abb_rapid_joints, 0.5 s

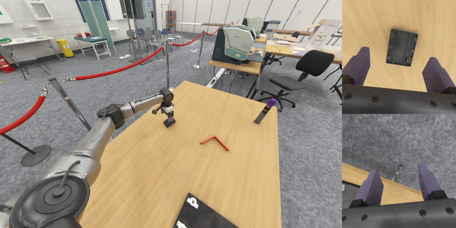R joints 55 79 -56 110 84 -91 -121, 428 -470 939, 0 0 -100, -50 -87 0, 60. L joints 55 63 -52 72 74 -91 -1, 535 564 873, 1 0 -100, 9 100 0, 89. Torso joints 289. Base. Head 54 43. Camera 209 67 1443, 43 59 -68, 81 -59 0
T_ROB_R: MoveAbsJ [55.1,79.5,-56.3,109.9,83.9,-91.4,-121.5], vmax, fine, tool0;
T_ROB_R: g_MoveTo 60.3;
T_ROB_L: MoveAbsJ [54.8,62.9,-52.1,71.8,73.9,-90.5,-1.3], vmax, fine, tool0;
T_ROB_L: g_MoveTo 89.3;
Set_torso [288.6];
Set_base [0.0,0.0,0.0];
Set_head [53.9,43.0];

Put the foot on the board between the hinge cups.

T_ROB_L: MoveAbsJ [47.8,66.0,-49.5,75.9,74.8,-76.4,-1.2], vmax, fine, tool0;
T_ROB_L: g_MoveTo 90.8;
Set_head [53.8,43.1];
